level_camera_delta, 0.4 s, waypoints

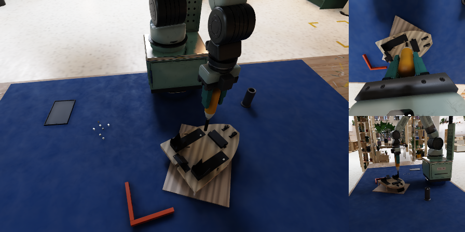R 120 387 398, 0 100 0, 93 0 37, 35. Camera 633, 1 75 66, 100 -2 0

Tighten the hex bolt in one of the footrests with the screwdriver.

R486505495500501501465
